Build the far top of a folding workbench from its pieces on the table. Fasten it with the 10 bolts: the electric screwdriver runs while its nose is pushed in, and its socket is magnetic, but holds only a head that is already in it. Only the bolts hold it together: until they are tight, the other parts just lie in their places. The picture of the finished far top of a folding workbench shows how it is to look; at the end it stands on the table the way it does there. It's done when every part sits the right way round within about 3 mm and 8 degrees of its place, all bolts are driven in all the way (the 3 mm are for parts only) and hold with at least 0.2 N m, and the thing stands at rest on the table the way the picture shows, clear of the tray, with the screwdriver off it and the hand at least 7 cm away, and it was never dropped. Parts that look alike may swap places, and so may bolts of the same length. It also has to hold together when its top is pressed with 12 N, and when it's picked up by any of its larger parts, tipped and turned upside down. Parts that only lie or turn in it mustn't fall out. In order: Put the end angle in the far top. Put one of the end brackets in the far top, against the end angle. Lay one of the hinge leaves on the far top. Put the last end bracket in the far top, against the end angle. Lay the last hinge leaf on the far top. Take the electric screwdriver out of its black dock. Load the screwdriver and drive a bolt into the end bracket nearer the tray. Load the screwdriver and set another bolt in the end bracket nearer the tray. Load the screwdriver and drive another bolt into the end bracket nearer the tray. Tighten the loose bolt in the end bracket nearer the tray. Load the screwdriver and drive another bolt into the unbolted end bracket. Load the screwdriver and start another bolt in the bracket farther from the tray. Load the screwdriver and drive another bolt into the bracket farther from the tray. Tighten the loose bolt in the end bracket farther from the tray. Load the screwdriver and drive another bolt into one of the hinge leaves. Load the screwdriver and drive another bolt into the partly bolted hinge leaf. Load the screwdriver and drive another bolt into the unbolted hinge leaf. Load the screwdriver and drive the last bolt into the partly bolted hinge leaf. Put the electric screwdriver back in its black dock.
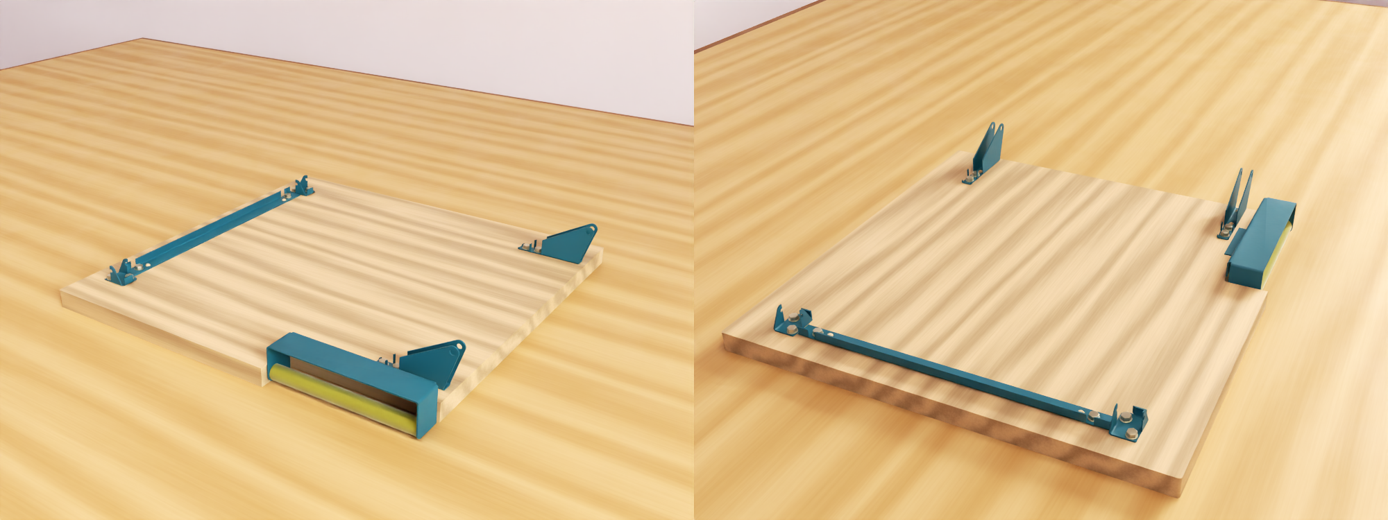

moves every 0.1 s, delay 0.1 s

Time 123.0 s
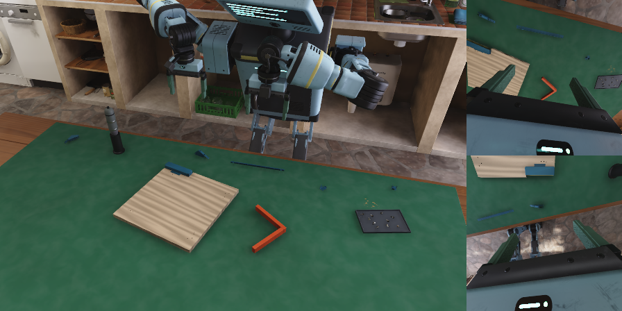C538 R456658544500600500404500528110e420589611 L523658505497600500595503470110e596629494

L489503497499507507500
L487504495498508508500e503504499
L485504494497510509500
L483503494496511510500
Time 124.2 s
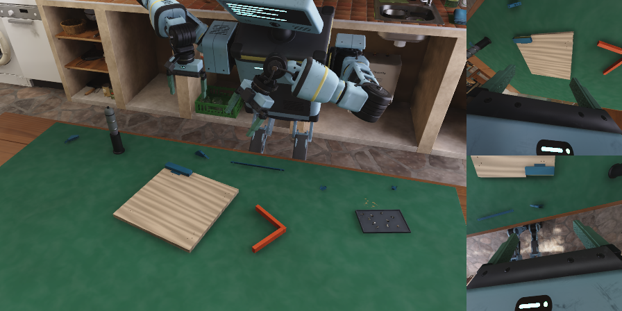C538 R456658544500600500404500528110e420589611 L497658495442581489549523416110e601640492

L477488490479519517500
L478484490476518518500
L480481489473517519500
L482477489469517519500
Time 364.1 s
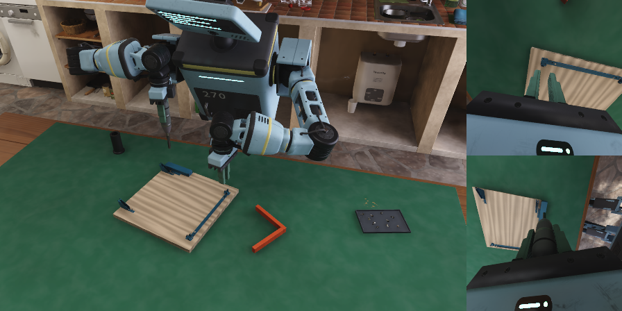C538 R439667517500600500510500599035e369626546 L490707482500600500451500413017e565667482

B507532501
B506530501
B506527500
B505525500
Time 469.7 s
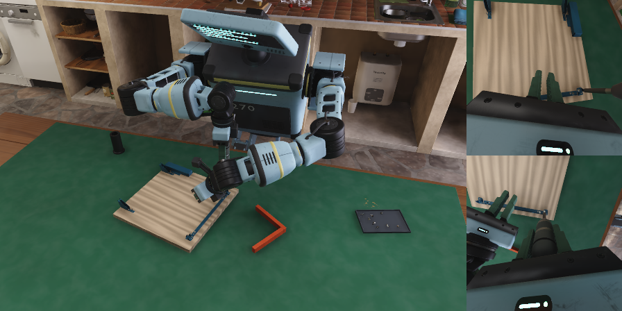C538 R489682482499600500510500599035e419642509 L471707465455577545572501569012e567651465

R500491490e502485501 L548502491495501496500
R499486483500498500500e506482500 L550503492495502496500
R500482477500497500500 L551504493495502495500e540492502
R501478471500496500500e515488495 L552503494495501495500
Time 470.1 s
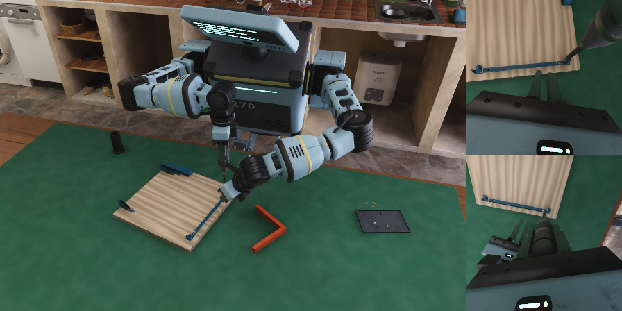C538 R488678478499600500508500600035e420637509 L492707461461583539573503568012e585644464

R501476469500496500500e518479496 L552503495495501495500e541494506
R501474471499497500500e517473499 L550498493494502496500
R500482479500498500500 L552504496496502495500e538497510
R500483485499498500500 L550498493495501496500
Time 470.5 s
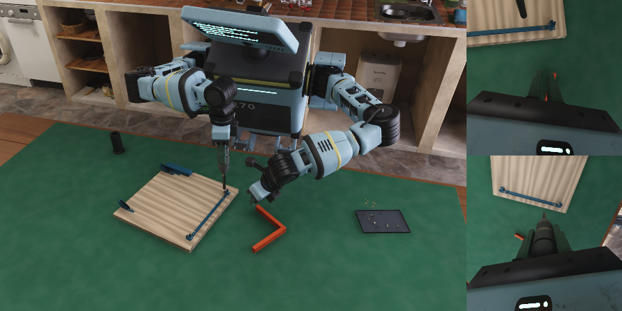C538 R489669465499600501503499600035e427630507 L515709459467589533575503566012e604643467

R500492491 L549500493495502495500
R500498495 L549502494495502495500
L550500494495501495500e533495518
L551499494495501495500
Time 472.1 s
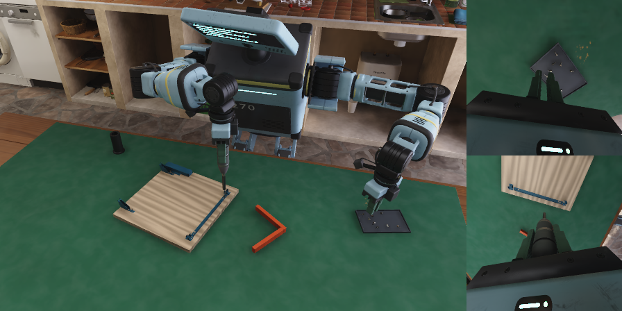C538 R489665460499600500501500600035e430627507 L605708447495600504581501559012e654646506

L529508495497500497500
L517512497498500498500
L508515498
L502514499
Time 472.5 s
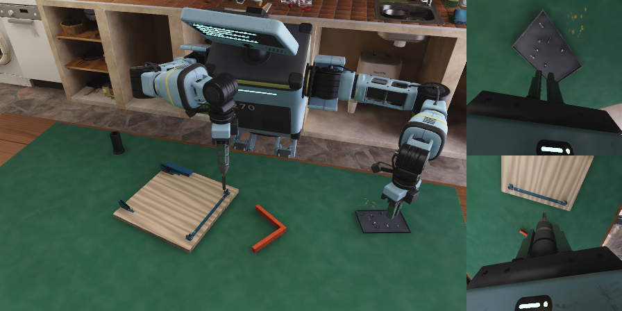C538 R489665460499600500501500600035e430627507 L619712445500600500582501558012e657649512

L500510500
L500505500
hold
hold
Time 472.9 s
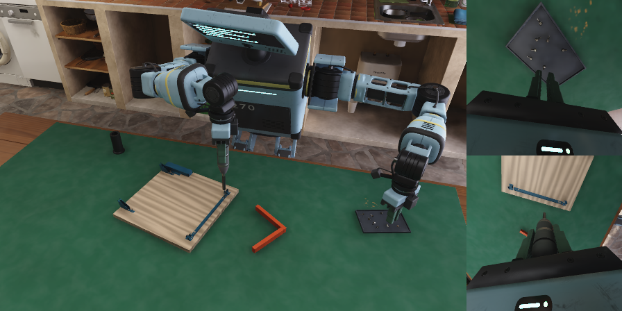C538 R489665460499600500501500600035e430627507 L619716445500600500582500558012e657649512

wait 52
L500500500500500500503
L500502501
L500504501500501499496
L499507502501501499500
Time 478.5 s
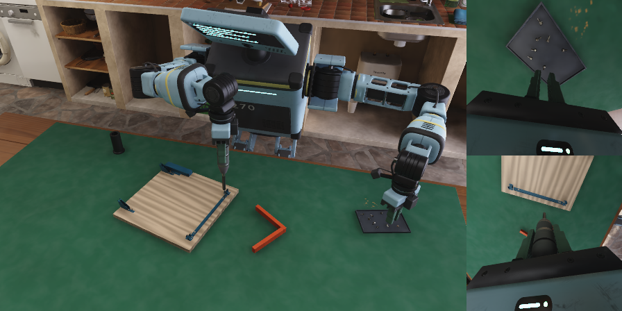C538 R489665460499600500501500600035e430627507 L619717445500600500582500558015e657649511

L498511502501501500500
L498513502
L499511502500501499500
L499507501
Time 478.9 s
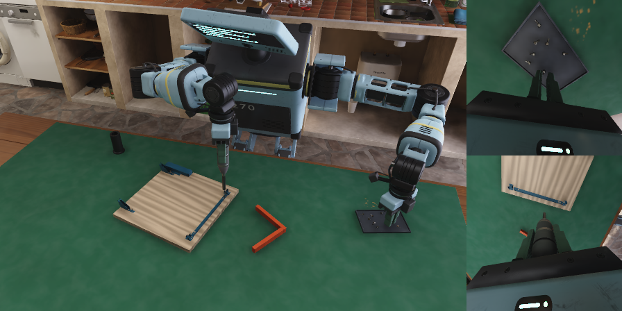C538 R489665460499600500501500600035e430627507 L619721446501600501582499557011e656650511

L499504500500500500500
L500502500
L501502500
hold
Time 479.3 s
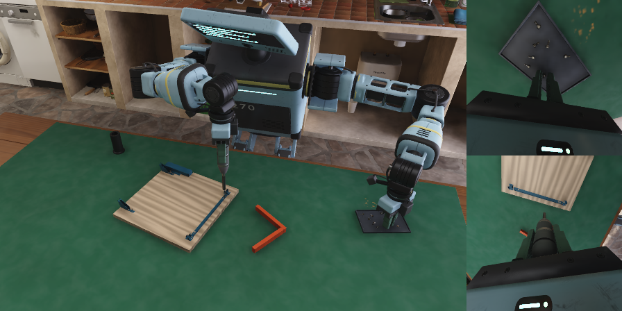C538 R489665460499600500501500600035e430627507 L618723446501600501583499556011e656650510

L500500500
L499500500
L499500500500500500489
hold
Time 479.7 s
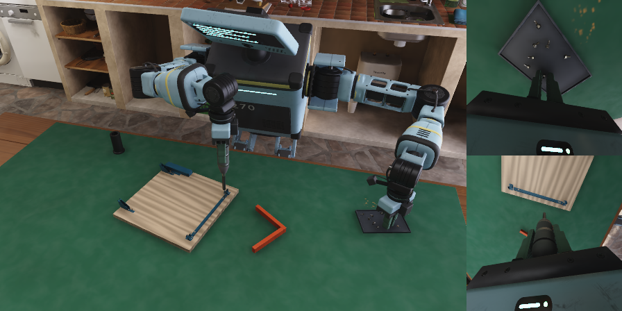C538 R489665460499600500501500600035e430627507 L618724446501600501583499556011e656650510

hold
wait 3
L500499502
L499499504
L499499504500500500514
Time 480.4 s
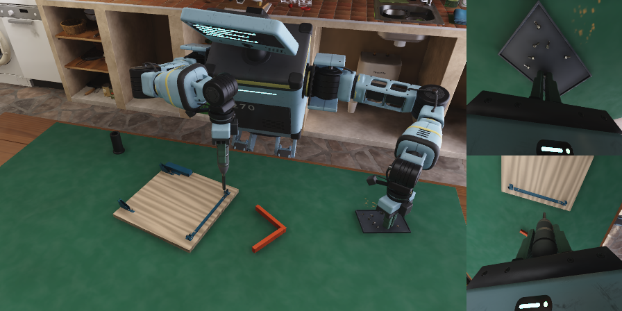C538 R489665460499600500501500600035e430627507 L618723447501600501583498556006e656650510

L499500502500500500505
hold
L500498500
L501495500
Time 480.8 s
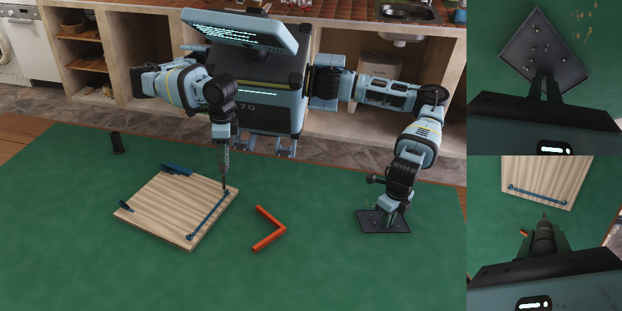C538 R489665460499600500501500600035e430627507 L618723447501600501583499556011e656650511

L502493498
L503492496
L503493494500500500503
L503496495
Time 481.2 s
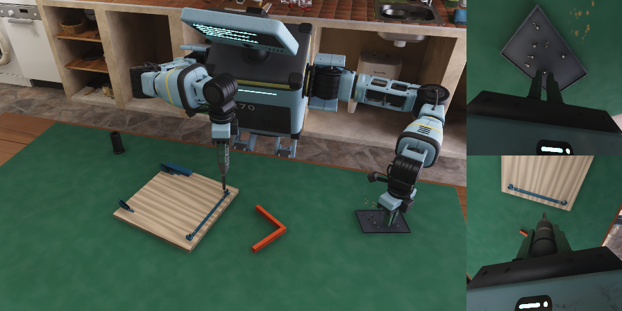C538 R489665460499600500501500600035e430627507 L619721446501600501583499556011e656650511

L502498497500500500496
hold
hold
L500500500
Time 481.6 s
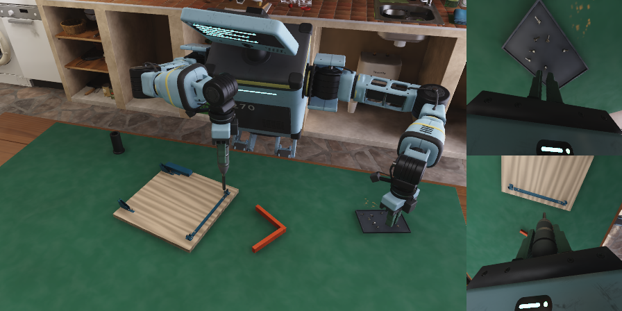C538 R489665460499600500501500600035e430627507 L619719445501600501583499556010e656650510

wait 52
L500500500500500500503
L500501500500500500503
L501502500500500501496
L501506500
L501508500499500500500
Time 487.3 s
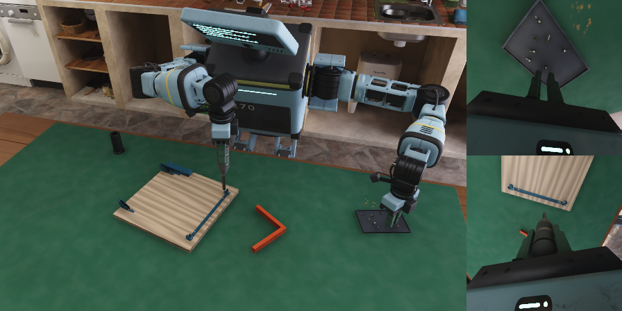C538 R489665460499600500501500600035e430627507 L620720445501600501583499556008e656650510

L500506500
L500503500
L501503500
L501503500
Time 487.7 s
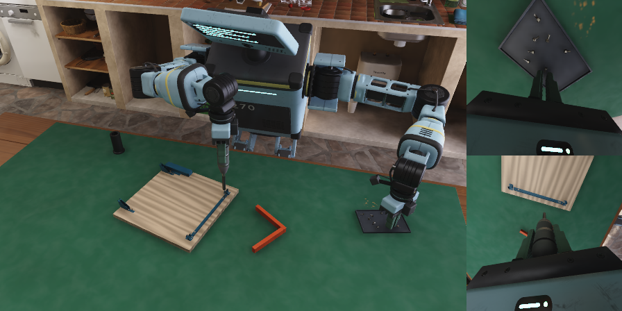C538 R489665460499600500501500600035e430627507 L620722445501600500583500556008e656650510

hold
L500501500
L499502501
hold
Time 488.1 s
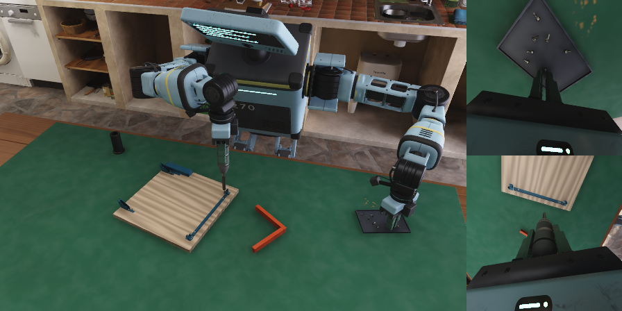C538 R489665460499600500501500600035e430627507 L620723445501600500583500556008e656650510

hold
L500500500500500501492
hold
L500500500500500500500
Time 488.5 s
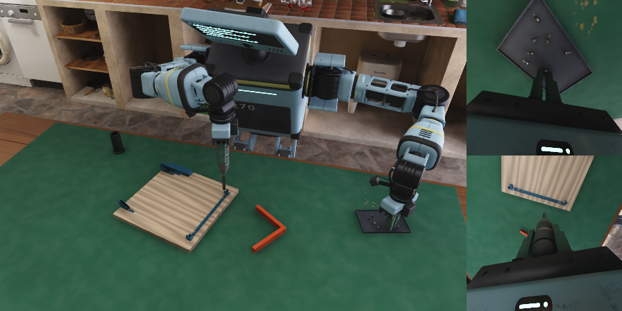C538 R489665460499600500501500600035e430627507 L620724445500600500583500556003e656650510

hold
hold
L501496500
L501492500
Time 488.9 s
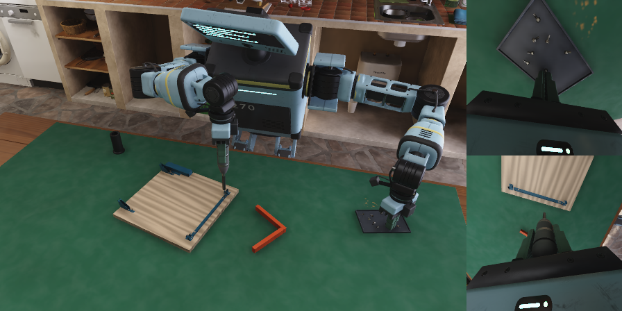C538 R489665460499600500501500600035e430627507 L620724445500600500583500556002e656650510

L501486500
L501483500
L500486500
L500491500
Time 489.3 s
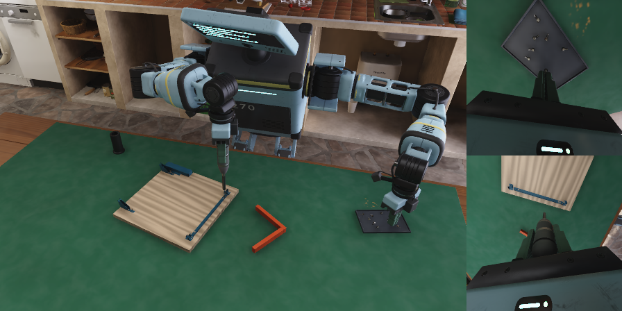C538 R489665460499600500501500600035e430627507 L620718445500600500583500556002e657650512

L500496500
hold
hold
hold
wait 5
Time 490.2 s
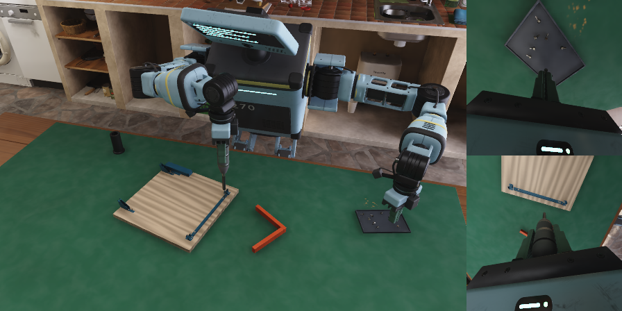C538 R489665460499600500501500600035e430627507 L620716445500600500583500556002e657649512

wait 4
L500497500
R500499501500502500500 L500493500
R500499501500504500500 L495490500500499501500
R500499500500506500500 L488489501501498503500
R500498500500509500500 L477490503502497506500
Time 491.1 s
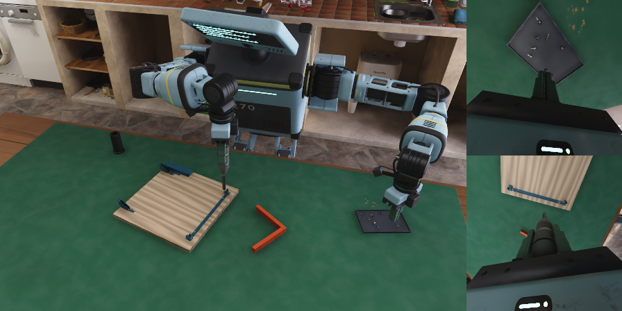C538 R489665460499600500504500600035e430627507 L619713445499600500582501557002e657649512

R501498500500512500500 L465494505504495510500
R500498501500513500500 L455497507505493514500
R500499501500512500500 L448498509506491516500e494496489
R500499501500512499500 L445499509507491516500
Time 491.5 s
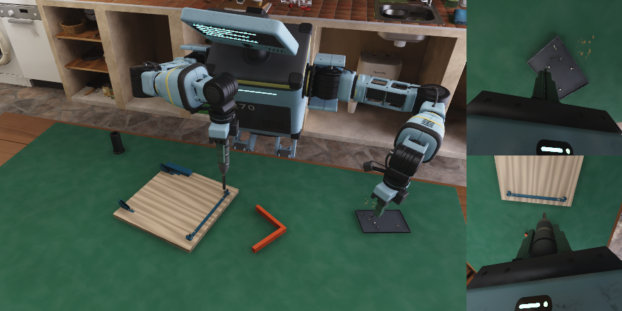C538 R489664460499600500521500598035e430626507 L605710447485599504577509563002e655649508

R500499501500512500500 L444499507507491516500
R500500501500510500500 L444499506508491517500
R501498500500508500500 L444496504509492517500e488499482
R500498500500506500500 L445495504509492516500
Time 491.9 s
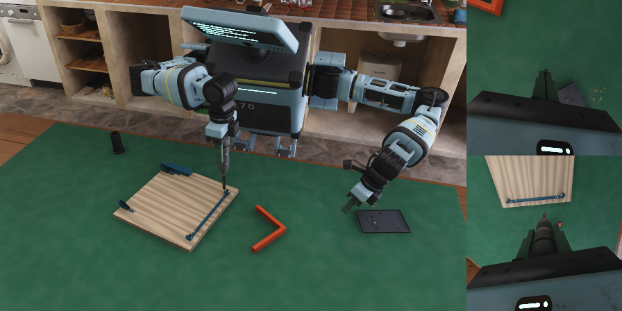C538 R489665460500600500538500593035e430625507 L580710450461591511564518575002e651648502

R499499500500504500500 L446495505509492515500
R499500501 L446495507510492516500e486504482
L446495504510493516500
L447495503510493515500
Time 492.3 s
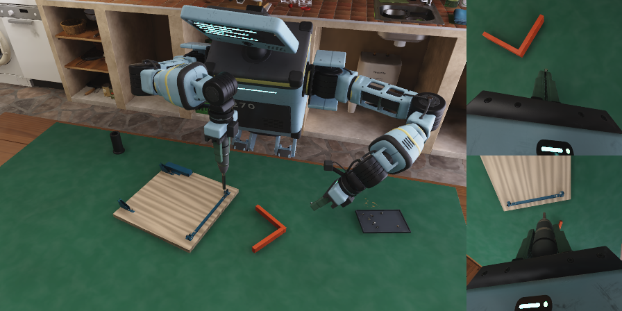C538 R489665460500600500544500590035e430625507 L556708452439577518550520584002e645649493

L446496503511494515500
L446497505512494516500e478514480
L445496506512494516500
L446496506512495515500
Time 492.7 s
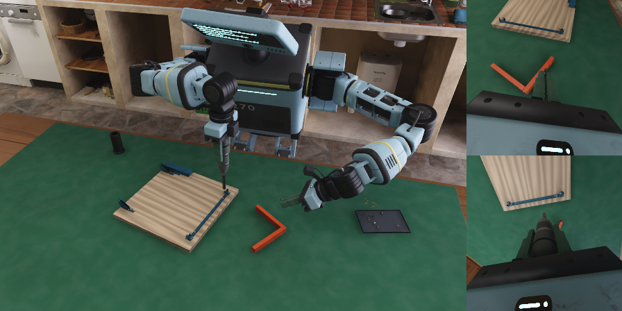C538 R489664460500600500544500590035e430625507 L532706454421557523538515591002e636654484

L448496506512496515500
L450498505511496514500
L451499505510496512500
L457500506508498508500e471520490
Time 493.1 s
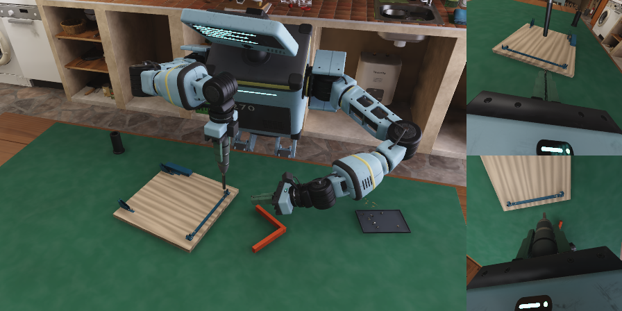C538 R489664460500600500544500590035e430626507 L506704457409532526529503596002e620668476

L466503506504499504500
L476504505501499502500
L486504504
L493502503
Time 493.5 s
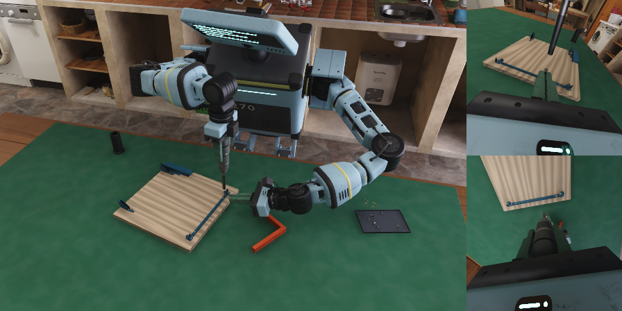C538 R489664460500600500544500590035e430625507 L493705459407524527527500596002e613672473

L497501502
hold
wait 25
R501500500
R502501499
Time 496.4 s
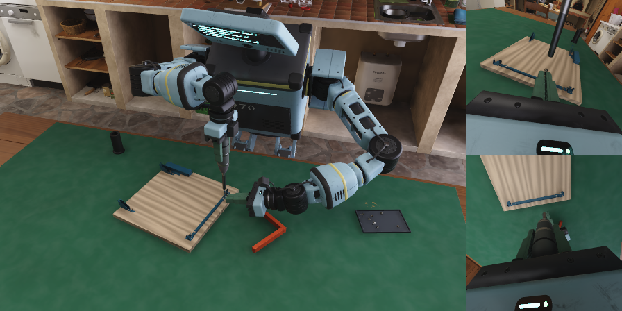C538 R489664460500600500544500590035e430625507 L491706460407524526527500596002e611673473

R502503499
R503505499500499500500
R504508499
R504509499500499500500
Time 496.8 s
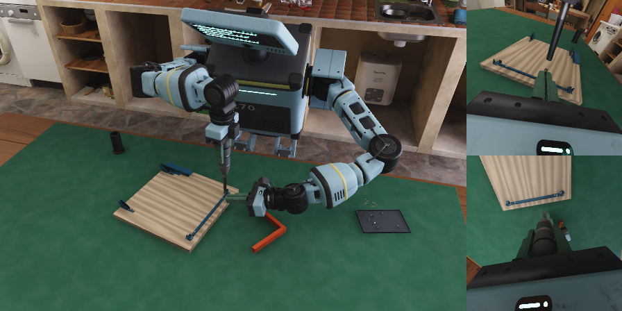C538 R490666460500600500543500590035e431626507 L491706460407524526527500596002e611673473

R502507499
R500505500 L500499500
R499504501
R499502500
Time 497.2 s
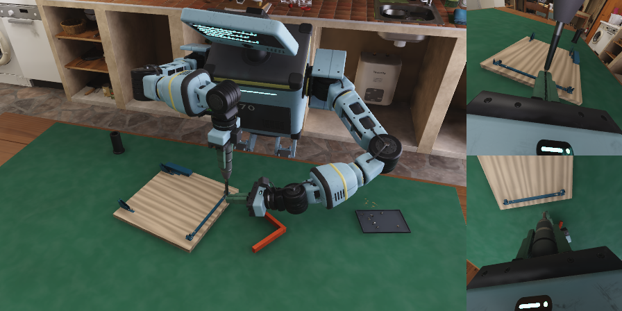C538 R491670460500600500542500591035e431628506 L491706460407524526527500596002e611673473

hold
L500500500
hold
hold
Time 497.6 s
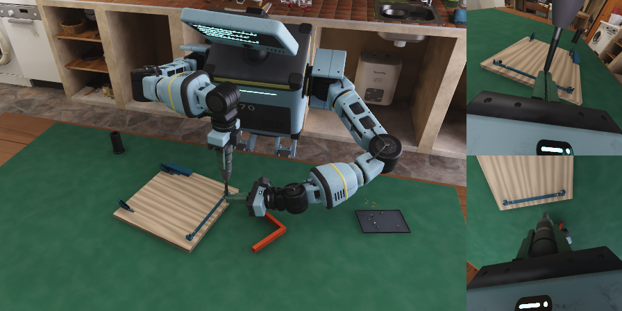C538 R490671460500600500542500591035e431629506 L491706460407524526527500596002e611673473

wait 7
R500499500500499500500
R500499500500496500500
R500500500500494500500
R500500500499498500500
R500500500499505500500
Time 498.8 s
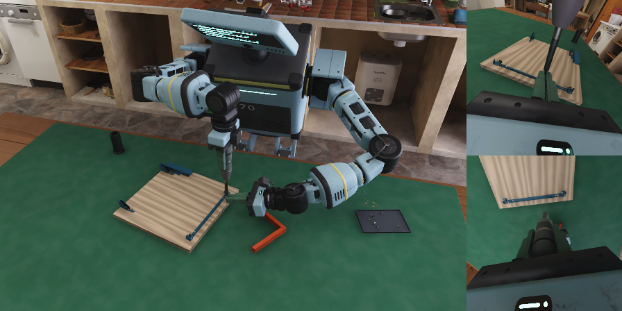C538 R490671460500600501537500593035e431629506 L491706460407524526527500596002e611673473

R500500500500508500500
R500500500500508500500
R500500500500502500500
R500500500500496500500
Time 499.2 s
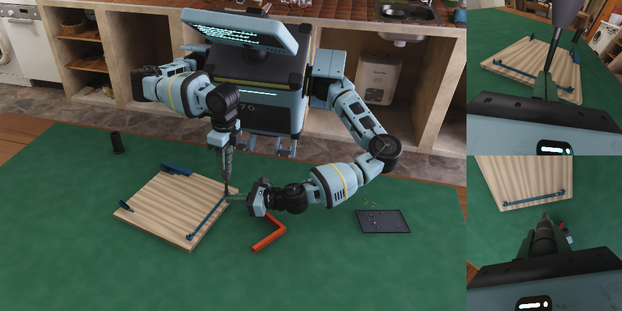C538 R490671460500600500546500589035e431629506 L491706460407525526527500596001e611673473

R500500500500495500500
hold
hold
hold
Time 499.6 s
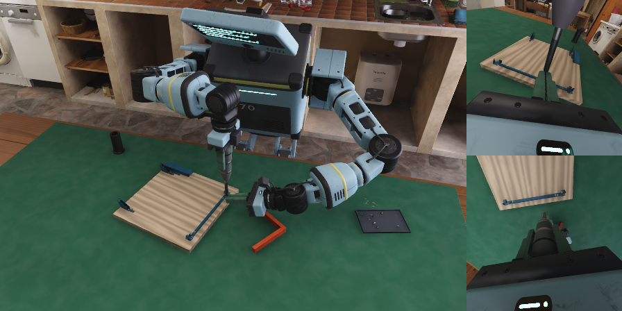C538 R490671460500600501542500591035e431629506 L491706460407525526527500596001e611673473

Re499507498
hold
hold
R500502501500500500500
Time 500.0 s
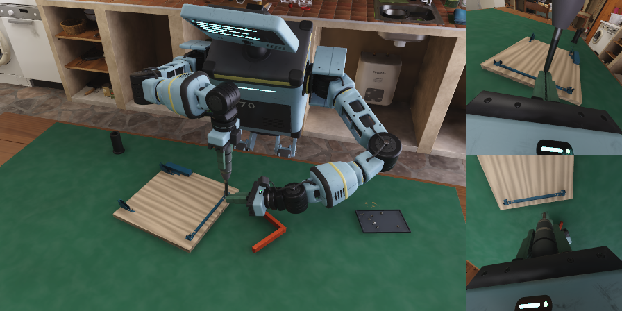C538 R490671460500600500542500591035e431630506 L491705459407525526527500596001e611671474

hold
L500499500500500501514
L500500500500500500508
hold
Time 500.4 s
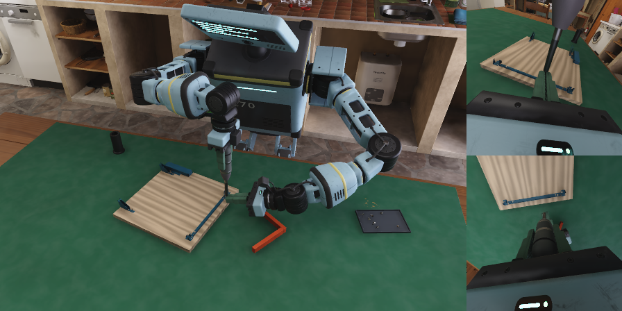C538 R490671460500600500542500591035e430631506 L491706460407524526527500596005e611672474

hold
hold
R500496500
R500492499
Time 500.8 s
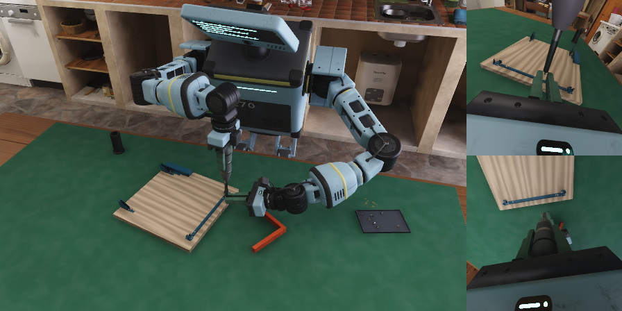C538 R490671460500600500542500591035e430631506 L491706460407525526527500596009e611672474

R500490500
R500491500
R500494500
hold
